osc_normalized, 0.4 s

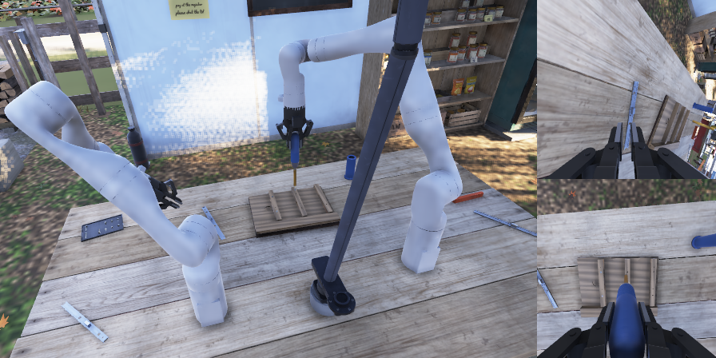R 479 -55 1030, 0 -1 -100, -8 -100 1, 32. L 460 407 875, 17 -59 -79, 33 -72 61, 10. Camera -545 268 1596, 81 -17 -56, -24 -97 -5

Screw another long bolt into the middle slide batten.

[0.003, -0.015, -0.077, 0.000, 0.000, 0.000, 0.48, 0.050, 0.305, 0.010, 0.032, 0.364, 0.687, 0.77]
